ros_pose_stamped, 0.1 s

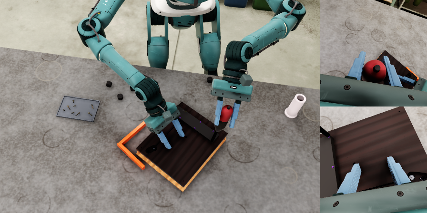R 652 -137 826, 49 39 -78, 63 -78 0, 56. L 699 -1 1002, 74 -25 -63, -26 -96 7, 34. Base. Camera 1154 -239 1830, -54 6 -84, 10 100 0
right_pose: {position: {x: 0.6517, y: -0.1366, z: 0.8257}, orientation: {x: -0.889, y: -0.314, z: -0.314, w: 0.110}}
right_gripper: {position: 0.0557}
left_pose: {position: {x: 0.6991, y: -0.0013, z: 1.0018}, orientation: {x: 0.896, y: -0.104, z: 0.422, w: 0.089}}
left_gripper: {position: 0.0336}
base: {forward: 0.0000, left: 0.0000, turn_left: 0.000}

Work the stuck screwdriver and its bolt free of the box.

right_pose: {position: {x: 0.6496, y: -0.1382, z: 0.8070}, orientation: {x: -0.894, y: -0.318, z: -0.297, w: 0.106}}
right_gripper: {position: 0.0561}
left_pose: {position: {x: 0.7019, y: 0.0046, z: 0.9979}, orientation: {x: 0.899, y: -0.107, z: 0.416, w: 0.082}}
left_gripper: {position: 0.0104}
base: {forward: 0.0001, left: 0.0000, turn_left: 0.000}
